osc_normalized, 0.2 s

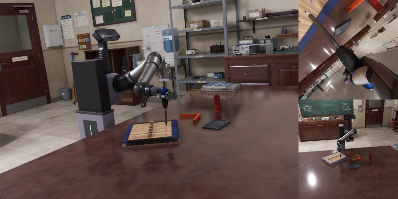R -190 -660 193, -59 -80 -13, 81 -59 -4, 0, tips 12 50 97, 18 40 99, 4 30 99, -9 39 96. Base. Camera -1496 -1586 526, 76 61 -20, 60 -79 -11

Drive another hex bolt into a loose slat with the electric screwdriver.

[0.004, 0.006, 0.007, 0.000, 0.000, 0.000, 1.00, 0.000, 0.000, 0.000, 0.000, 0.000, 0.000, 0.000, 0.000, 0.000, 0.000, 0.000, 0.000, 0.000, 0.000, 0.000]
